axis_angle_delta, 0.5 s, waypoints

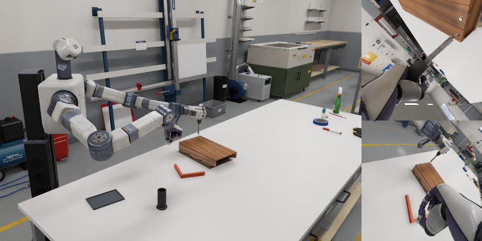R 581 -230 183, 0 0 -100, 50 86 0, 0, tips 18 41 106, 19 53 108, 7 43 70, -10 41 62, -22 40 56. L 842 200 205, 67 73 -10, -71 68 21, 0, tips 35 -64 103, 20 -39 66, 6 -38 66, -9 -32 64, -21 -30 63. Base. Camera 421 -1665 815, 14 93 -33, 99 -13 3

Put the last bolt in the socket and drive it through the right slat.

right position: -0.1 0.0 -0.1; rotation: 0.02 -0.17 0.98 0.6; thumb: 0.0 0.0 0.0; index: 0.0 0.0 0.0; middle: -0.1 0.0 0.0; ring: 0.0 0.0 0.0; little: 0.1 0.0 -0.1
left position: 0.5 0.5 -0.4; rotation: -0.84 0.54 -0.04 0.3; thumb: 0.0 -0.1 0.0; index: 0.1 -0.6 -0.7; middle: -0.1 -0.8 -0.5; ring: -0.1 -1.1 -0.9; little: -0.1 -1.1 -1.5
base: 0.0 0.0 0.0
